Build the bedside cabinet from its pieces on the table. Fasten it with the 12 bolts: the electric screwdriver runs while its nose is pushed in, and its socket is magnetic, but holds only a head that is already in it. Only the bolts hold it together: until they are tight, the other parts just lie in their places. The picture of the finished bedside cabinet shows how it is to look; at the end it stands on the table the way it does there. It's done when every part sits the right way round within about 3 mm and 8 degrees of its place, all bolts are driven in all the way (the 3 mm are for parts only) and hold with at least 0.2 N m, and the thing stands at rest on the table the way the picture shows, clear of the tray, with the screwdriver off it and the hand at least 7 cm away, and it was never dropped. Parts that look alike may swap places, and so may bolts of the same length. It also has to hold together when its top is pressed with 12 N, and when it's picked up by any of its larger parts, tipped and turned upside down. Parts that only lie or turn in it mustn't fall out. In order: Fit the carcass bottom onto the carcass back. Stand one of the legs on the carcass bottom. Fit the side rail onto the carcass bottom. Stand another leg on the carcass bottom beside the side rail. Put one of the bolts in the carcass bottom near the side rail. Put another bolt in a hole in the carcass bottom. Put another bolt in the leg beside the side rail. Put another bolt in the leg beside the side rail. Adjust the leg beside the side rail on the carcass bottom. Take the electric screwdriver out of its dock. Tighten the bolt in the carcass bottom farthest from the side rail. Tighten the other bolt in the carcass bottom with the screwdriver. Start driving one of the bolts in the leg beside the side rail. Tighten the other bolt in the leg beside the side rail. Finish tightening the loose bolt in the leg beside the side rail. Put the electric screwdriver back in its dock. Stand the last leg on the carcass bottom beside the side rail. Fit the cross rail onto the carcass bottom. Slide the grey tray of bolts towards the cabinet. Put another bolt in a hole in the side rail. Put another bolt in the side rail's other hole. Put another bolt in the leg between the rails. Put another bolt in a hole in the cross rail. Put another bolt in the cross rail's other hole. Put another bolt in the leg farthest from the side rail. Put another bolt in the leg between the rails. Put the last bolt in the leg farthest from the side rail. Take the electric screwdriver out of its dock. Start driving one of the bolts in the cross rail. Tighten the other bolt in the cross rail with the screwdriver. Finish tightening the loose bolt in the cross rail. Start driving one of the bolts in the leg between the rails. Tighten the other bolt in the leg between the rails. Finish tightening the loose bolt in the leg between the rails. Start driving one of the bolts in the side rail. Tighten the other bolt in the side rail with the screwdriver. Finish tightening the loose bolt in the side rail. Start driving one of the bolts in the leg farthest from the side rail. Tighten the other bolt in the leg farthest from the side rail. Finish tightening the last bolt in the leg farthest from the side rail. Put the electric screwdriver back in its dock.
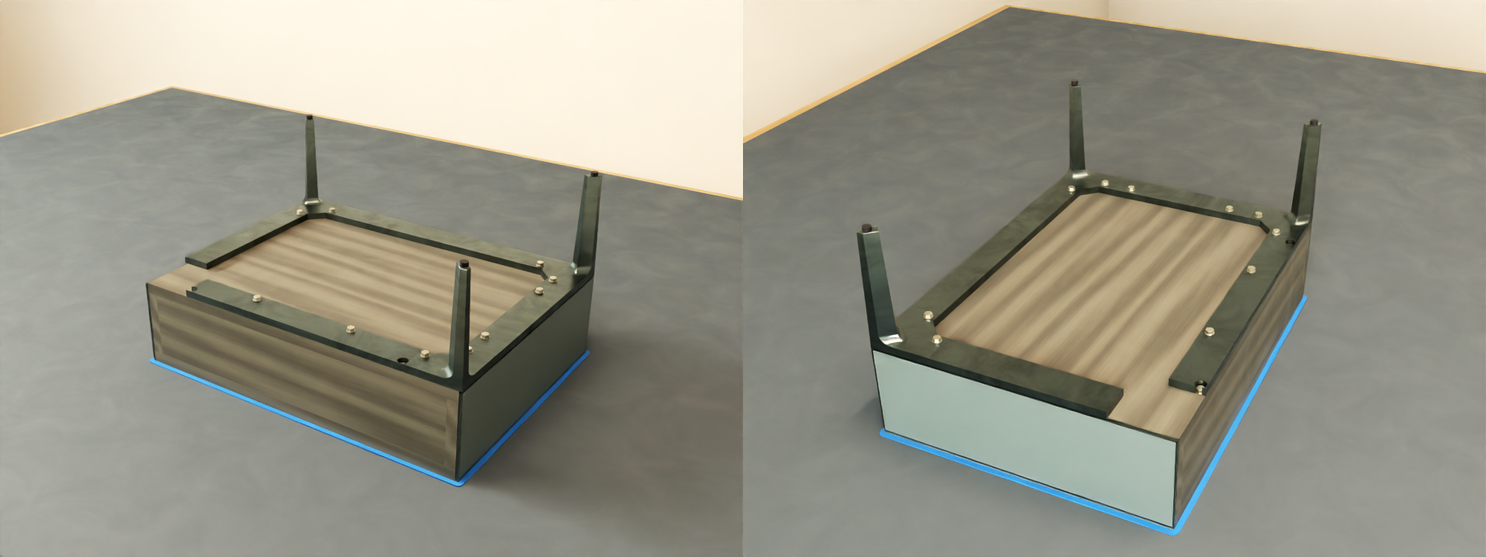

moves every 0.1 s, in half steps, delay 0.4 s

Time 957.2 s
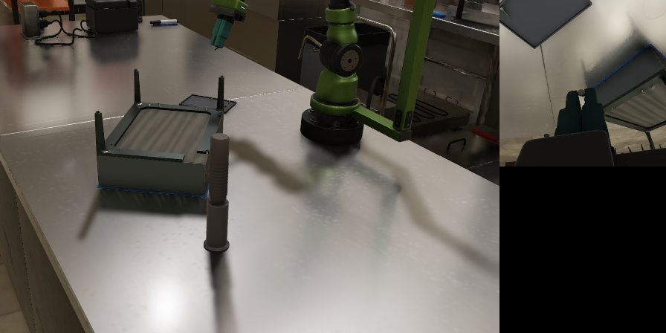C526 R484603641472591468570497428006e552522612

R488468411508524485500
R485478406509524483500
R485492406511524482500
R484506408511524480500
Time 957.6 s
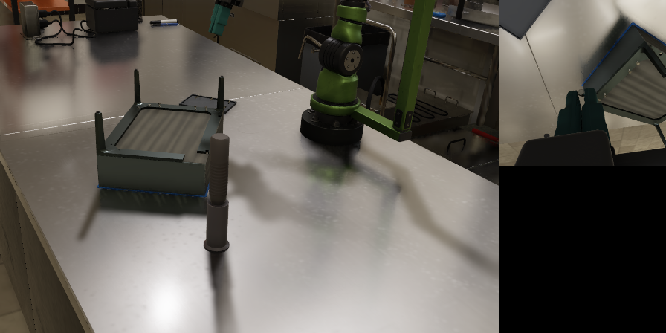C526 R483591625475595480557498418006e572521622

R486518413510524477500
R487526419510524475500
R490536425508522475500
R495544432506522473500
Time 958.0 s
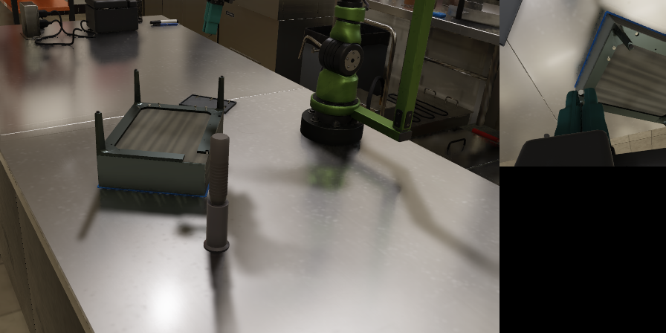C526 R480587605485599492542499409006e567521617

R498548437507520471500
R501552441507518471500
R504556448505518470500
R507560455503518470500
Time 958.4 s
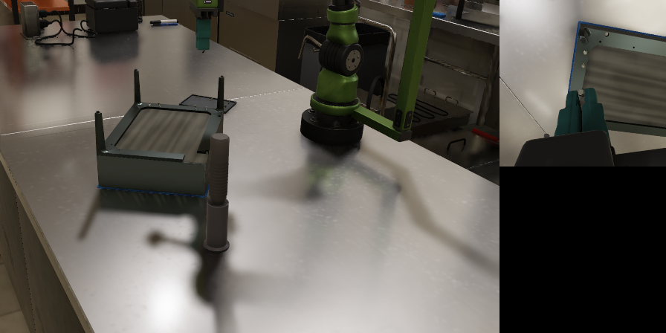C526 R478594588503600500525499403006e553522605

R508562461501518468500
R510564465501516468500
R513564470499516469500
R514560474499516471500
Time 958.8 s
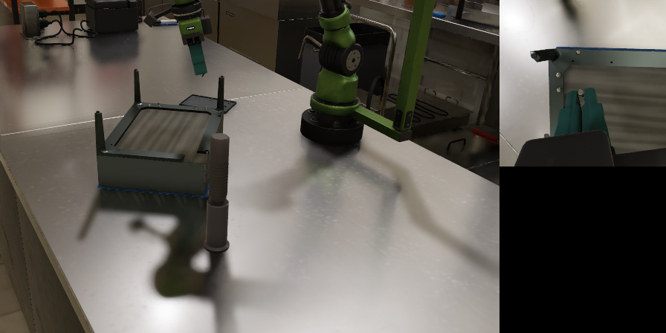C526 R478605576526597503511500401006e538528593

R512550478498512473500
R511540483500508478500
R508528491498506486500
R505518495499504494500
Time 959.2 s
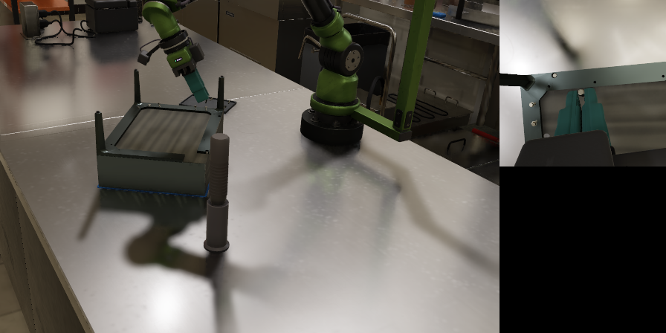C526 R481619569548588499499499400006e525537585

R500508498500502498500
hold
hold
hold
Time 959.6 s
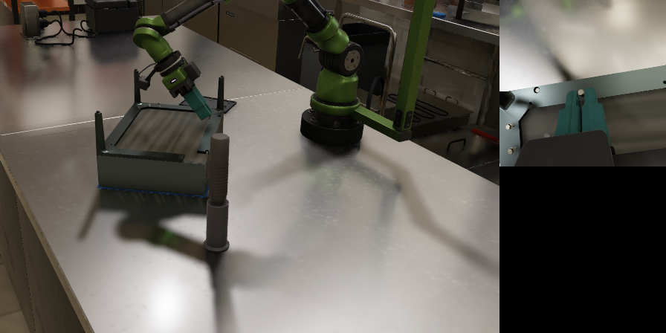C526 R483627566560580495493499400006e517545582

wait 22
R502502500
R502504500
R500506500
R500506500
R500506500
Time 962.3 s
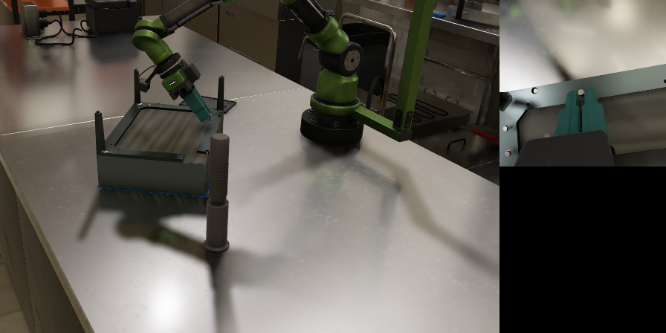C526 R483627566560580495492500400006e516546581

R500506500
R500506500
R502506500
hold
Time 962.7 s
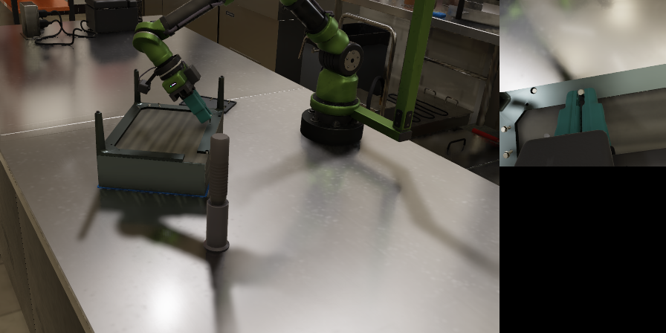C526 R483628566560580495492500400006e516546581

R500502500
hold
hold
hold
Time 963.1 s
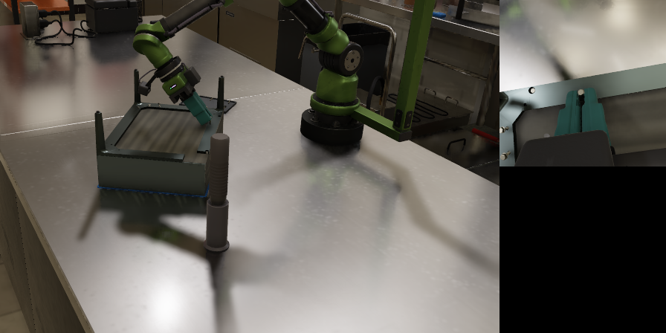C526 R483630566560580495492500400006e516547581

hold
hold
R500500500500500500514
R500500500500500500506
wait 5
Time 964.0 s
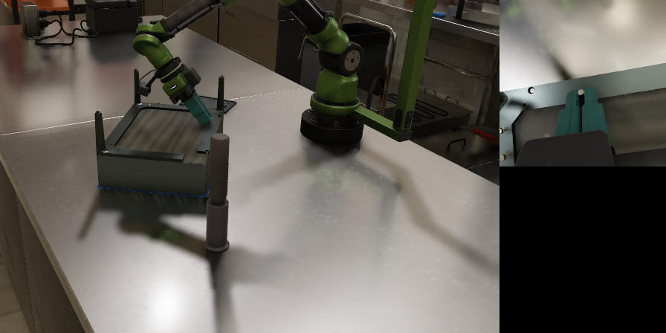C526 R483630566560580495492500400006e516547581

hold
hold
hold
hold
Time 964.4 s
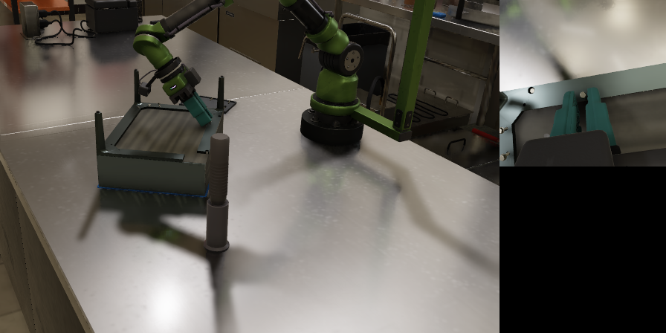C526 R483630566560580495492500400012e516547581

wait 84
R500498500
R500492500
R500480502
R497464508499496504500
R494448515498490510500
R492434525500486514500
R490426535499482518500
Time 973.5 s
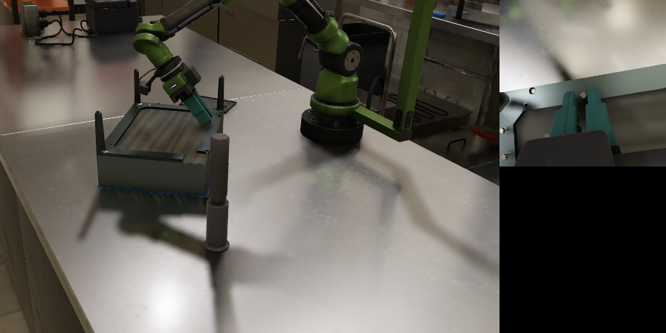C526 R483629566560580495492500400012e516547581

R491422545498478522500
R492426551498476524500
R491432553496474524500
R496440552496474524500
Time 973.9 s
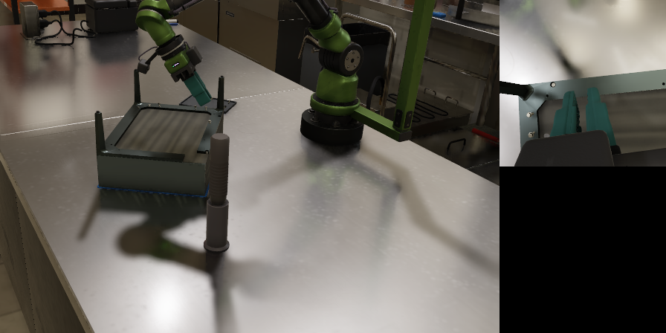C526 R482617570554584499500499400012e521541584

R497450554494474523500
R499460555492472523503
R503470555491474521500
R508480554489474520500
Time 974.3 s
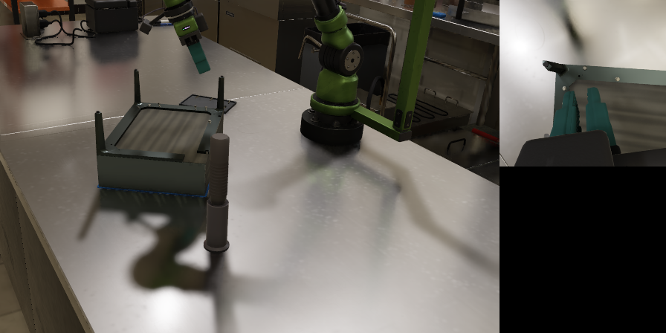C526 R480601581537593505519498402012e532531591

R510490552487474520500
R512502553487474520496
R515514555487474518500
R519526558485472518500
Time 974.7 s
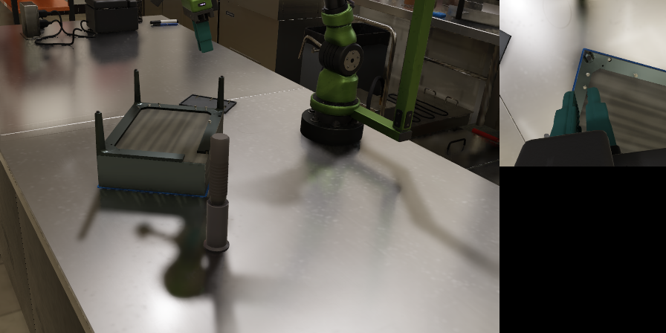C526 R480593593520598504538496408015e543525600

R521534560485474518506
R521542560483474518500
R519550558483474518500
R519558558483474518500
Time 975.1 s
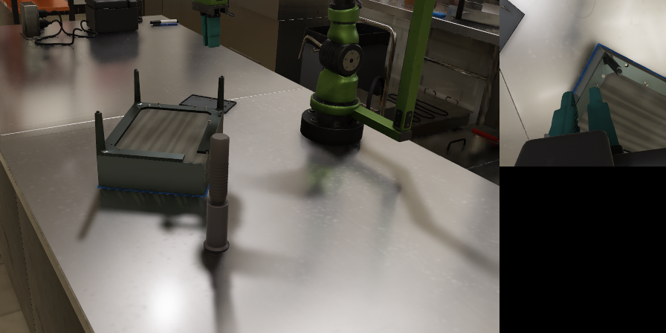C526 R483595604505600496556494418011e555521609

R519564560481474517500
R517568559481476517500
R515570559481476517500
R511572558479476517500
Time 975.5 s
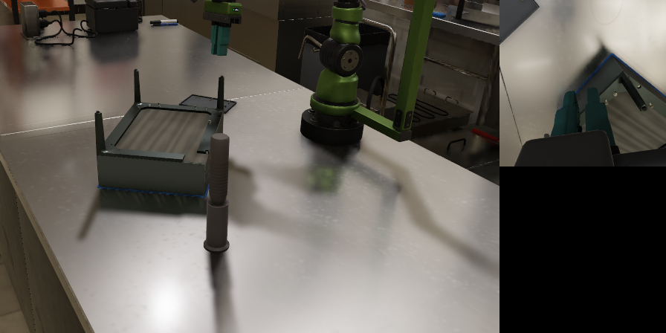C526 R487605617494598483572493431011e562521614

R509574560479476519500
R505574559479476519500
R501576557477476519500
R500572553477478517500
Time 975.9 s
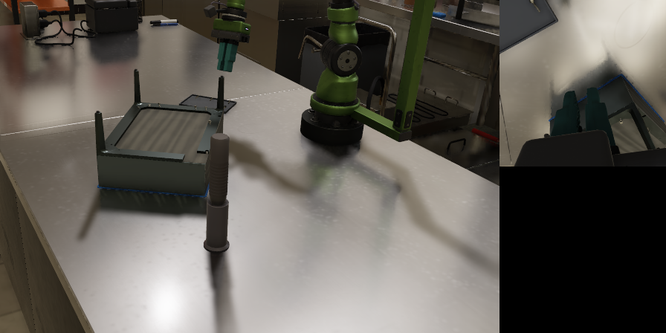C526 R491620630487593467584493446011e554521613

R503560545481482515500
R502544535486488512500
R502530523491492509500
R500516512495494505500
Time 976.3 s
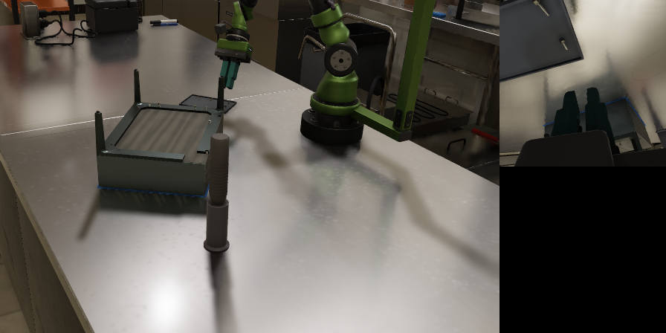C526 R491636642482584449592496462011e529530621

R499506506
R500502500500500500500
hold
hold
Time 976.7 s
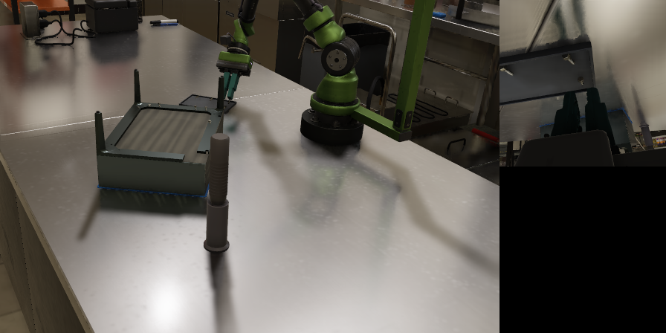C526 R492644649481577439595500470011e518541635

hold
hold
hold
hold
hold
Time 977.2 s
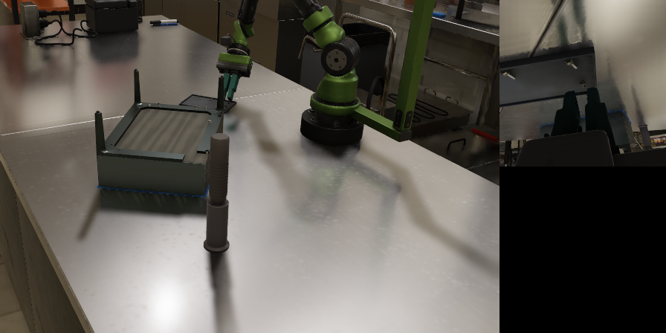C526 R491645649481577439596500471011e517542636

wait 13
R499502496
R495504491
R491506482
R490510476
R490510476
R491510480
R494512487
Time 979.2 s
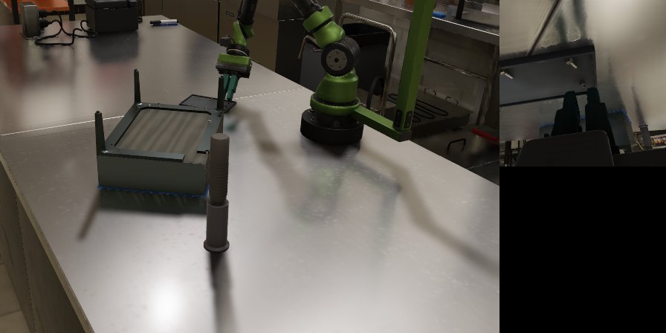C526 R491645648481577439596500471011e517542635

R497510493
R500508498
R500506500
hold
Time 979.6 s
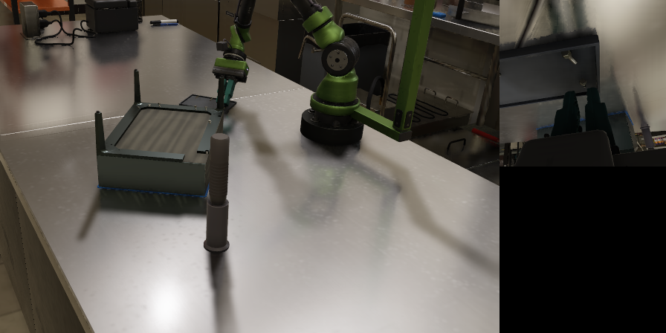C526 R489648643481577439596500471011e516542633

hold
R500502500500500500489
hold
hold
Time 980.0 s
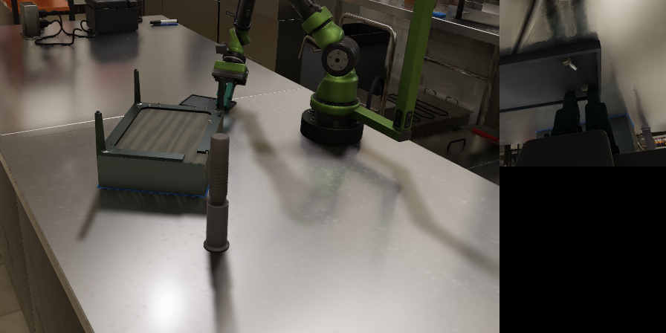C526 R489649643481577439596500471011e515543633

hold
hold
hold
R500502500
hold
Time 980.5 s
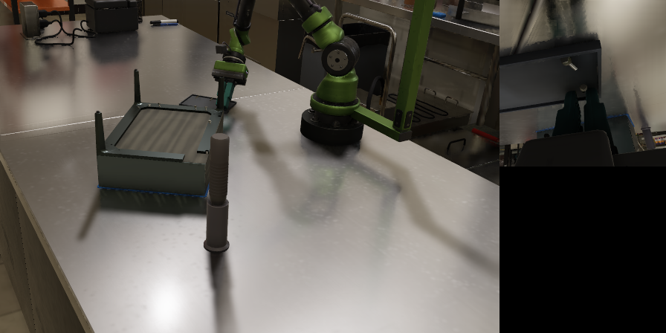C526 R489649643481576438596500471002e515543633

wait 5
R500502500500500500515
R500502500500500500509
hold
hold
hold
hold
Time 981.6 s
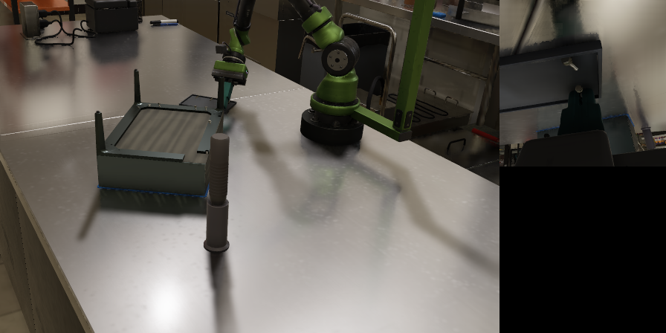C526 R489649643481576438596500471001e515544633

hold
R500500500
R502500502
R503500509
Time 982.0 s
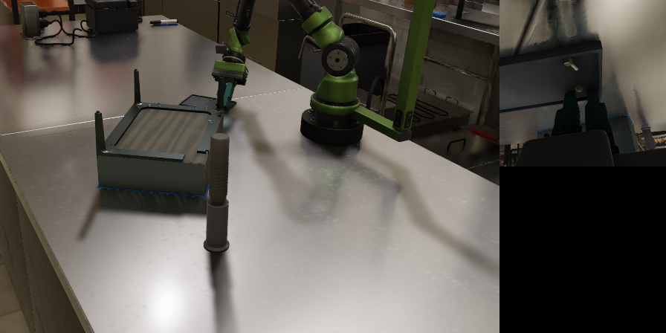C526 R489649643481576438596500471011e515544633

R504500513
R504500513
R504500511
R503500507
hold
R500502502
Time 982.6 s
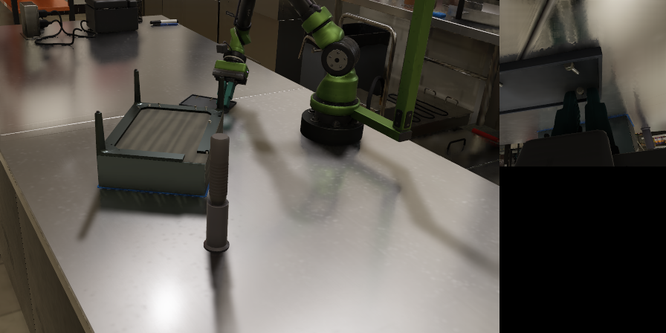C526 R489649644481576438596500471011e515544634

R500502502500500500489
hold
hold
hold
hold
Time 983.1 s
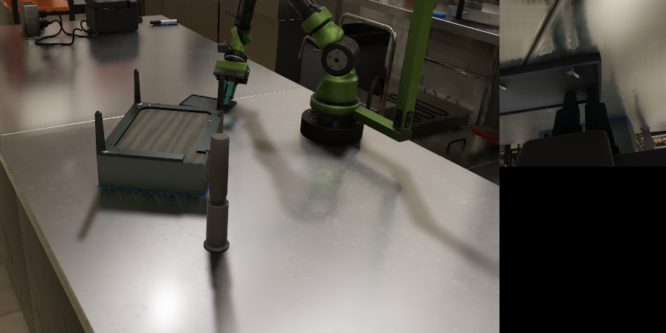C526 R490649646481576438596500471011e515544635

hold
hold
hold
hold
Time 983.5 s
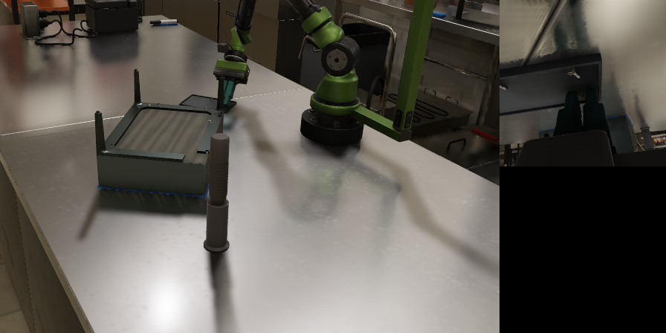C526 R490649646481576438596500471006e515544635

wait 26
R500498498
R500494498
R499482496502502498500
R499468492502504498500
R497452483505506497500
R492436474509512493500
R486426463514516490500
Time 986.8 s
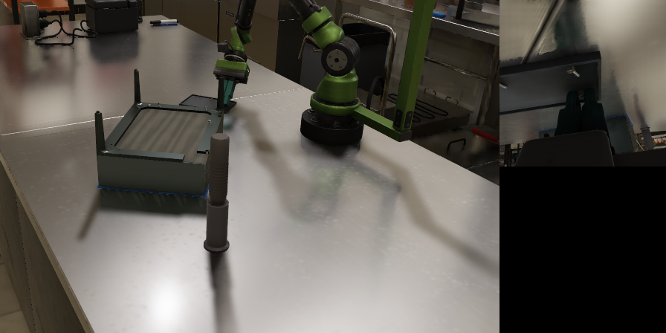C526 R490649646481576438596500471006e515544635

R483424455516520486500
R482424448519524485500
R483428443519526485500
R485432441519526485500
